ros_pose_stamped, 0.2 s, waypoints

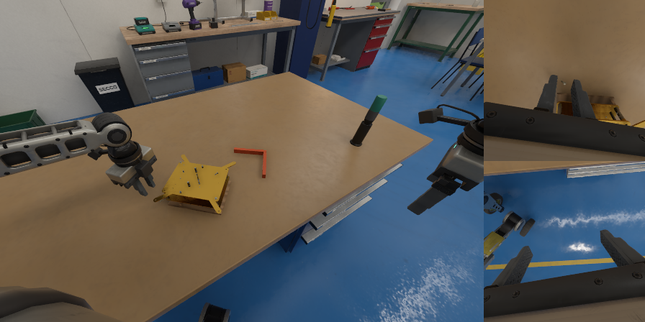R 423 -300 195, 0 0 -100, 79 -61 0, 108. L 369 372 63, 0 0 -100, 99 -10 -1, 23. Base. Head 14 45. Camera 119 19 503, 69 17 -71, 24 -97 0
right_pose: {position: {x: 0.4226, y: -0.3002, z: 0.1946}, orientation: {x: 0.896, y: 0.443, z: 0.002, w: 0.000}}
right_gripper: {position: 0.1080}
left_pose: {position: {x: 0.3690, y: 0.3724, z: 0.0632}, orientation: {x: -0.742, y: -0.670, z: 0.001, w: 0.003}}
left_gripper: {position: 0.0233}
base: {forward: 0.0000, left: 0.0000, turn_left: 0.000}
head: {pan: 0.239, tilt: 0.786}

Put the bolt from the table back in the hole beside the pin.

right_pose: {position: {x: 0.4227, y: -0.3002, z: 0.1945}, orientation: {x: 0.896, y: 0.443, z: 0.002, w: 0.000}}
left_pose: {position: {x: 0.3694, y: 0.3705, z: 0.0613}, orientation: {x: -0.792, y: -0.610, z: 0.000, w: 0.003}}
base: {forward: -0.0001, left: 0.0000, turn_left: 0.000}
